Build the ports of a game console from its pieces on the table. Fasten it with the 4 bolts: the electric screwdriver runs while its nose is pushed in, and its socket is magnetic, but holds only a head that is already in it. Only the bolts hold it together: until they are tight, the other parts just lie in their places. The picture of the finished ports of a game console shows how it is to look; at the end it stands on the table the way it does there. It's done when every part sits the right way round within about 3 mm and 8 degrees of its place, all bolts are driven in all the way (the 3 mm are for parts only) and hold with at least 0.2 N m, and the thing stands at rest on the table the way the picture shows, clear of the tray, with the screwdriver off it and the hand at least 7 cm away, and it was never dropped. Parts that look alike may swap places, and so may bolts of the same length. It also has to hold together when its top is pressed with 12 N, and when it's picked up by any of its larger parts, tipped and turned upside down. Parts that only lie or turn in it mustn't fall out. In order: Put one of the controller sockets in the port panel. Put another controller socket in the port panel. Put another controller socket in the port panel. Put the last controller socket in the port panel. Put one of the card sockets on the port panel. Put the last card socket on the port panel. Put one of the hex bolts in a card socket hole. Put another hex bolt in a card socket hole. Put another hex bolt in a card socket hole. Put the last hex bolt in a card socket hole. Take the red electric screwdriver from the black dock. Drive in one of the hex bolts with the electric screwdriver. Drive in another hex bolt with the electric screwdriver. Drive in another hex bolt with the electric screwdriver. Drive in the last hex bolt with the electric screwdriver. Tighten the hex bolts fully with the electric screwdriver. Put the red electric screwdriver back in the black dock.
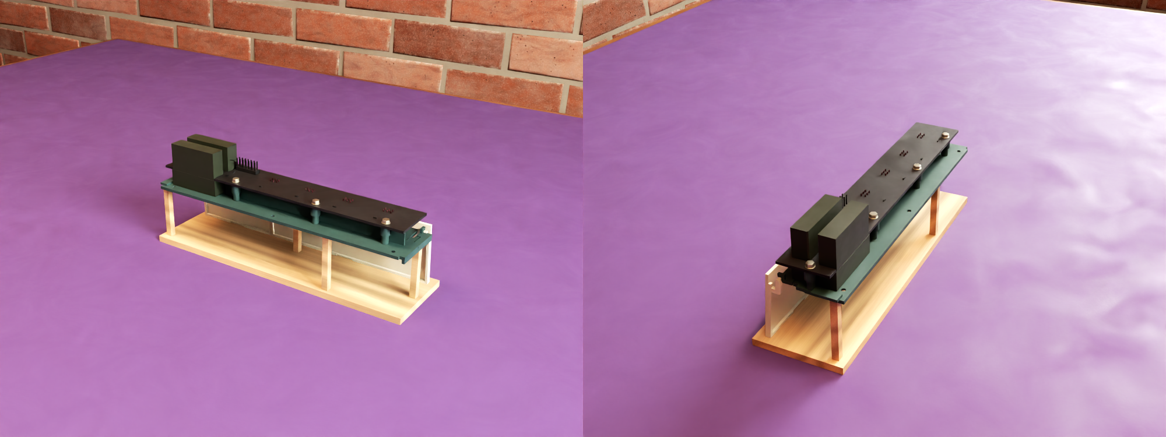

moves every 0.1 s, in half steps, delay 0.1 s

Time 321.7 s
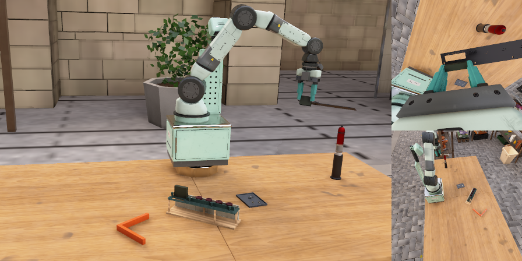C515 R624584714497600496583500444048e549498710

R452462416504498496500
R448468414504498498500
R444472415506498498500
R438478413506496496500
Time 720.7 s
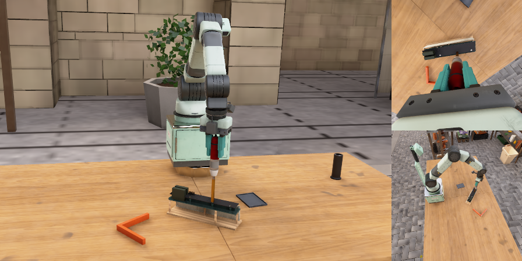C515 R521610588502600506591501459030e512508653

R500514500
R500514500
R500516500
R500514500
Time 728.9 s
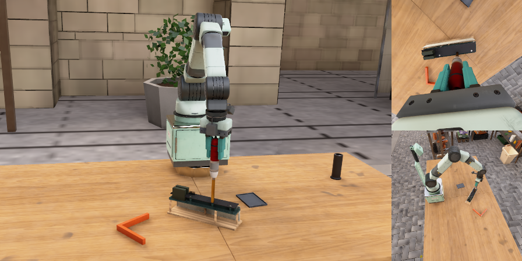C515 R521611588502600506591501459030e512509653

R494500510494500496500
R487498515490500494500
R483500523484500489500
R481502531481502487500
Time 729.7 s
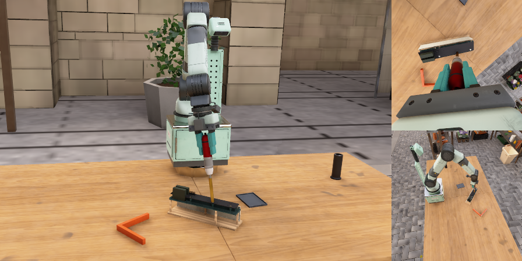C515 R515612597518597483589477462030e501499664

R477510529483500487500
R479504527486500491500
R483494523490500494500
R485482519494500496500
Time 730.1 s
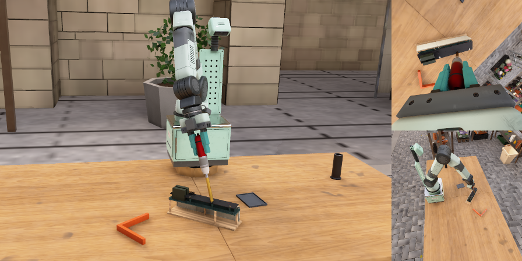C515 R510614603526592471587464465030e489496670

R481464515500500500500
R471448515508500504500
R455446512516500511500
R441452511523500515500
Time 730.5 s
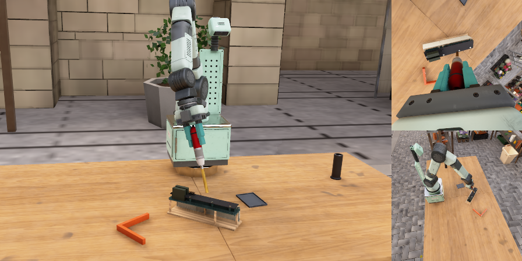C515 R504605606524594474587467464030e490492678

R429464515527500517500
R425478517529502519500
R429492515529502519500
R437502511525502519500
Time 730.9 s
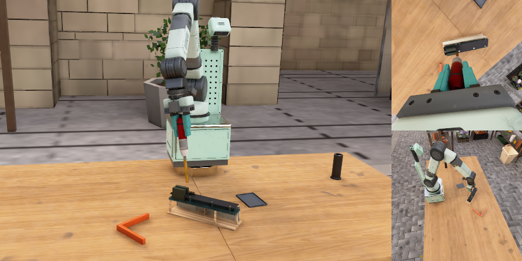C515 R491600609513599491590484459030e492491679

R452510508517502513500
R466512506514500509500
R482508503
R494502502
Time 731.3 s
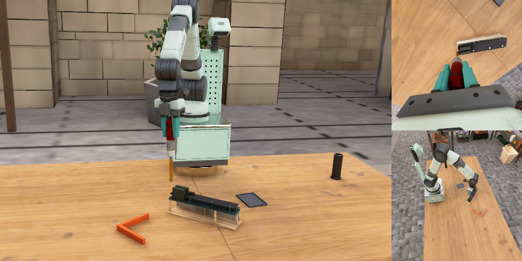C515 R482602611505600504591497458030e492494673

hold
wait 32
R502500498
R504502496
R508506492
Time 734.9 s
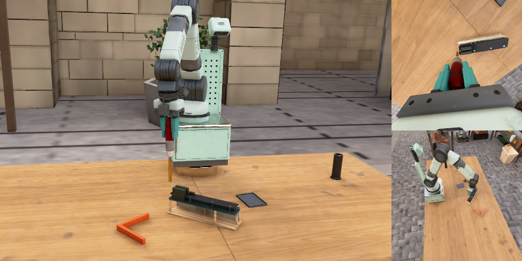C515 R482602611505600504591497458030e492494672

R512512491
R512518491
R510520492
R506520494
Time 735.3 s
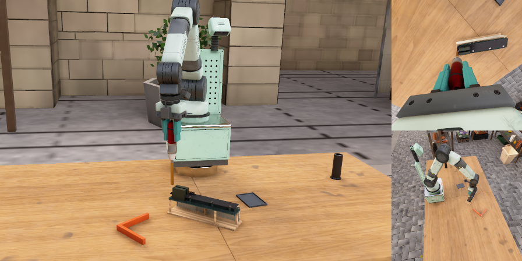C515 R484605609505600504591497458030e492496670

R504520498
R502516500
R500512500
R500508500
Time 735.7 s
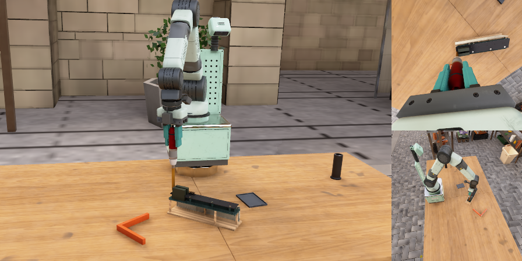C515 R485609608505600504591497458030e492497667

R498504502
hold
R498502502
hold
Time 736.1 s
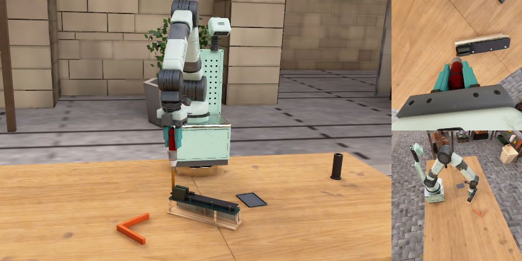C515 R485610608505600503591497458030e492497667

hold
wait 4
R500508502
R500512502
R500514500
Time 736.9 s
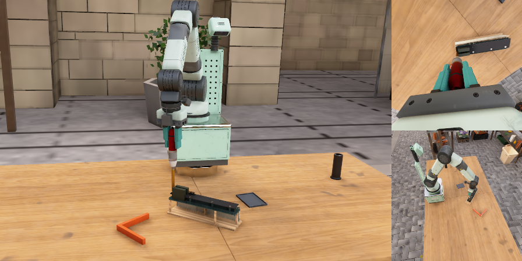C515 R485610609506600503591496458030e492497667

R500514500
R502514500
R500516500
hold
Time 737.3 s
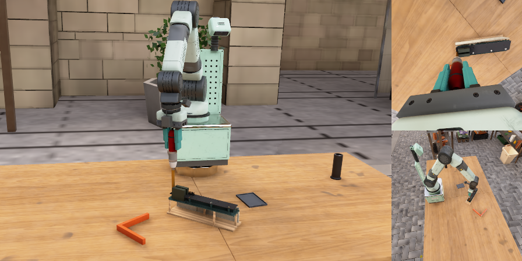C515 R485611608506600503591496459030e491498666

R498514502
hold
hold
hold
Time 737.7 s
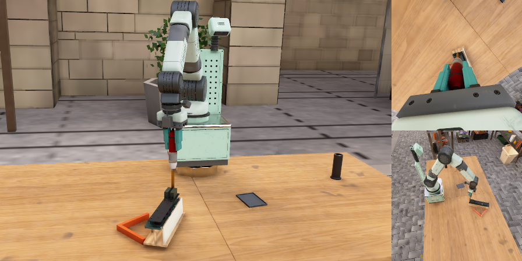C515 R485612608506600502591495460030e491498666

hold
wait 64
R498508506
R498506508
R493504512504500498500
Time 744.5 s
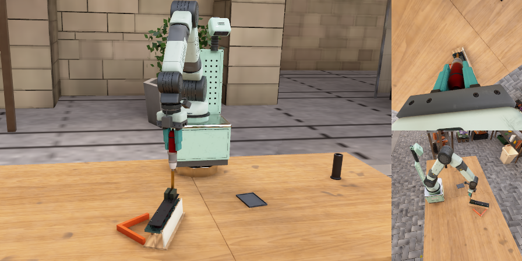C515 R485612608506600501591495458030e491498667

R487504515500500496500
R481504521496502490500
R475506525493502486500
R469512529489500481500
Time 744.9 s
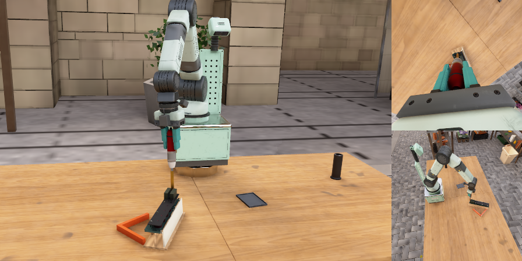C515 R483611610512599495590487458030e486496671

R467516531487500479500
R464518532487500479500
R464520532487500479500
R467518531487500481500
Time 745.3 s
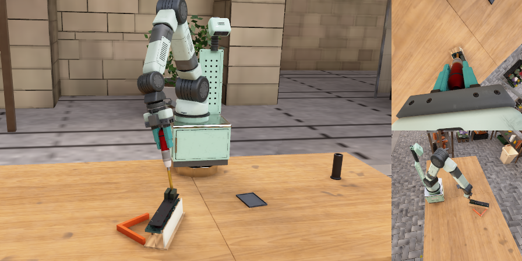C515 R476614615528594482586467462030e473496677

R473514527491500486500
R479504525494500492500
R487488517498498496500
R488470505498502498500
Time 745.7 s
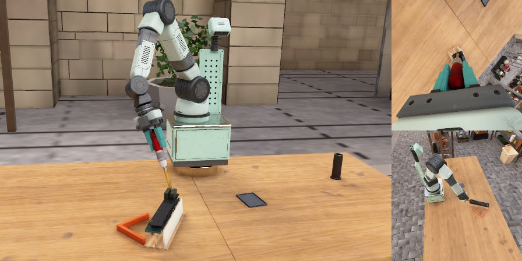C515 R472615620538589475582455465030e466497681

R490456494500506500500
R493460480502514504500
R498468464506520506500
R498480448508530506500
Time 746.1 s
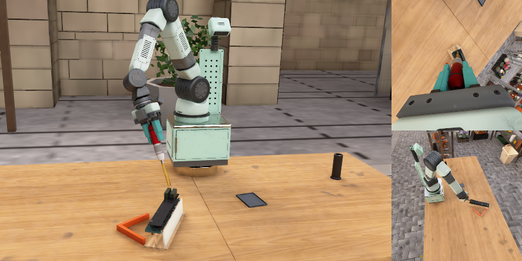C515 R470609619536590474581456461030e470494684

R499488438510534506500
R501490432512536507500
R503490428512538509500
R503492428514540507500
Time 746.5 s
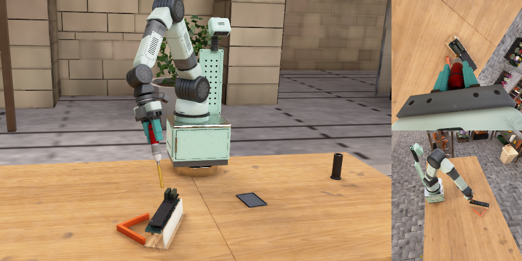C515 R470606608526593474572463441030e476495678

R503496428514540507500
R503496432514538505500
R505494430512538505500
R505494430514538503500
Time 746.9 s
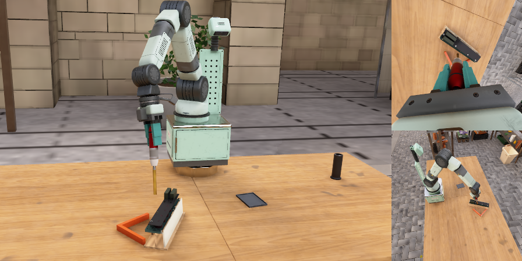C515 R470604591513597479551475418030e485500664

R505496430514538503500
R505498428514538501500
R507498428514538501500
R507498430514538499500
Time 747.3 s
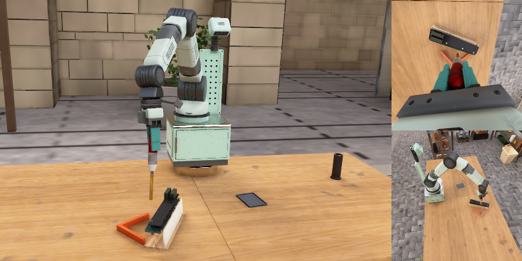C515 R471604578508599485530484406030e489507655

R509496430512538499500
R507496432512536497500
R509496436512536497500
R507496440512534495500
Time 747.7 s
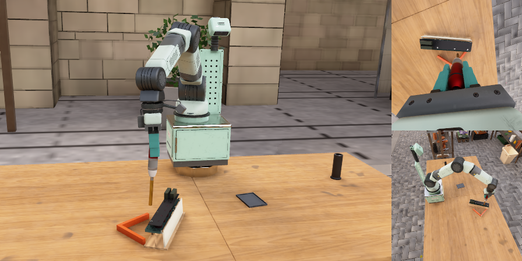C515 R473603564506600494504494400030e492520642

R506492446510530496500
R502494460508522496500
R503496474504514498500
R501498488
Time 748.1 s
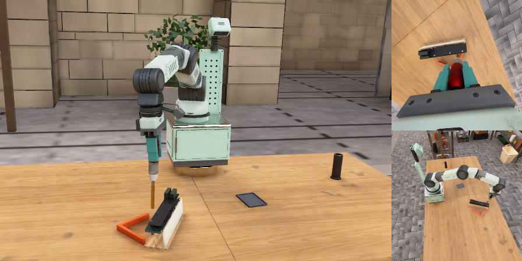C515 R474603553509600501482502402030e490537632

hold
hold
hold
hold
hold
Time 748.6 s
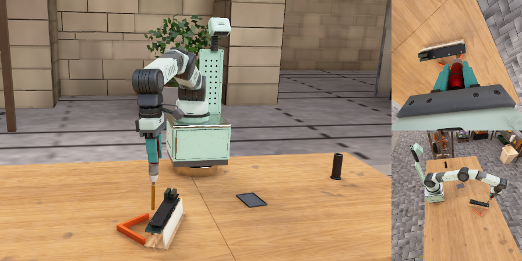C515 R475603552509600501480503402030e489540630

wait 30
R498500498
R496504494
R492512492500502502500
R493518488498502502500
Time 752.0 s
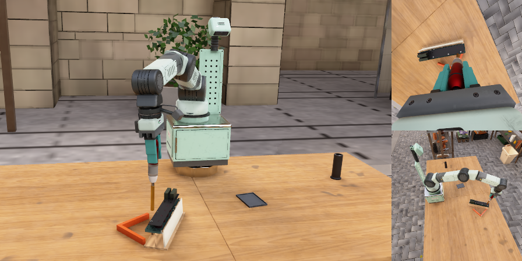C515 R474603551509600501480503402030e488541630

R493522488498500502500
R496524490498500502500
R498520496
R498514500
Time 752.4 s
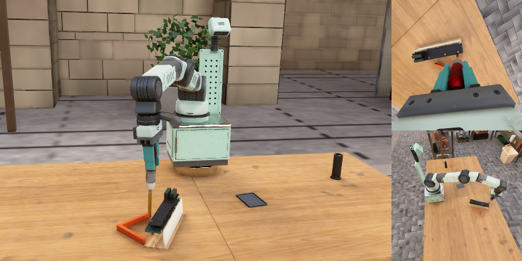C515 R473608549507600500479501402030e488546628

R498508502
R500504502
R502502502
hold
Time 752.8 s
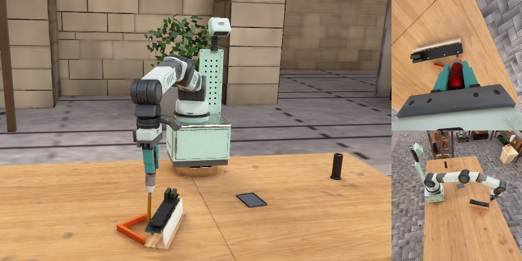C515 R473610549507600499479501402030e488546628

R500498500
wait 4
R500500500
R500506500
R500512500
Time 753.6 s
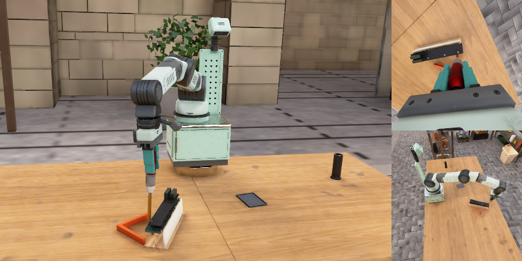C515 R473610549507600499479501402030e488545629

R500514500
R500518500
R500518500
R500520500
